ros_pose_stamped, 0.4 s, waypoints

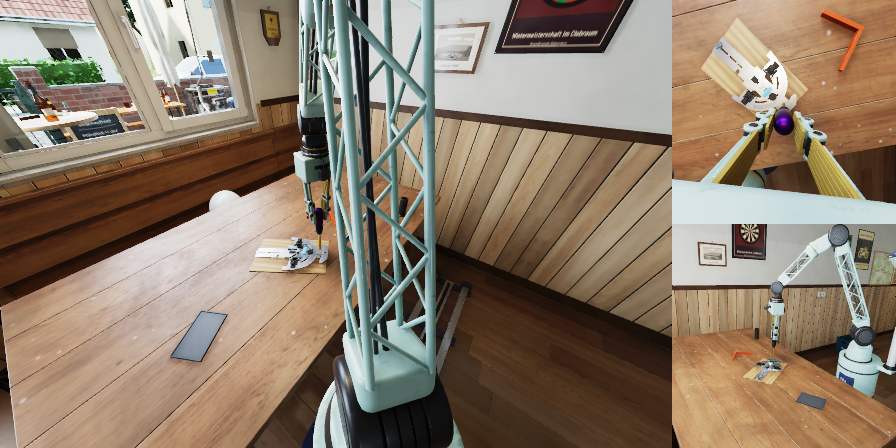R 474 -409 973, 1 0 -100, -40 -92 0, 34. Base. Head -56 37. Camera 29 138 1456, 45 -67 -60, -83 -56 0
pose: {position: {x: 0.4744, y: -0.4094, z: 0.9731}, orientation: {x: 0.979, y: -0.203, z: 0.004, w: 0.000}}
gripper: {position: 0.0342}
base: {forward: 0.0000, left: 0.0000, turn_left: 0.000}
head: {pan: -0.981, tilt: 0.641}

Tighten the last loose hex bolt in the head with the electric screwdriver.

pose: {position: {x: 0.4661, y: -0.4067, z: 0.9679}, orientation: {x: 0.979, y: -0.203, z: 0.004, w: 0.000}}
gripper: {position: 0.0000}
